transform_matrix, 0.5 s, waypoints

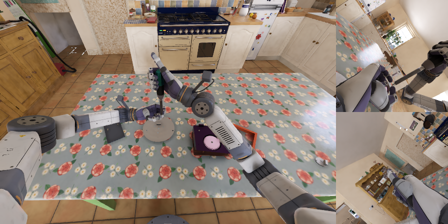R 503 87 1160, -19 97 14, 97 16 18, 0, tips 67 94 79, 22 42 73, 5 38 69, -11 35 67, -27 38 68. L 516 25 954, -67 -72 17, -73 68 0, 4, tips 17 -33 106, 18 -61 107, 7 -43 73, -10 -40 64, -22 -40 58. Base. Camera 130 0 1393, 68 0 -73, 0 -100 0
right matrix: -0.154 0.970 -0.186 0.503 -0.168 0.160 0.973 0.087 0.974 0.181 0.138 1.160; gripper: 0.000; thumb: 0.067 0.094 0.079; index: 0.022 0.042 0.073; middle: 0.005 0.038 0.069; ring: -0.011 0.035 0.067; little: -0.027 0.038 0.068
left matrix: 0.117 -0.735 -0.668 0.516 0.129 0.678 -0.723 0.025 0.985 -0.002 0.174 0.954; gripper: 0.004; thumb: 0.017 -0.033 0.106; index: 0.018 -0.061 0.107; middle: 0.007 -0.043 0.073; ring: -0.010 -0.040 0.064; little: -0.022 -0.040 0.058
base: 0.000 0.000 0.000

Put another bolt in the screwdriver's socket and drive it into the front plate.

right matrix: -0.155 0.970 -0.187 0.504 -0.163 0.161 0.973 0.082 0.974 0.182 0.133 1.179; thumb: 0.064 0.096 0.079; index: 0.022 0.042 0.069; middle: 0.005 0.039 0.064; ring: -0.011 0.036 0.062; little: -0.027 0.039 0.064
left matrix: 0.116 -0.735 -0.668 0.523 0.128 0.678 -0.723 0.035 0.985 -0.002 0.173 0.949; middle: 0.007 -0.043 0.074; ring: -0.010 -0.041 0.066; little: -0.021 -0.039 0.059
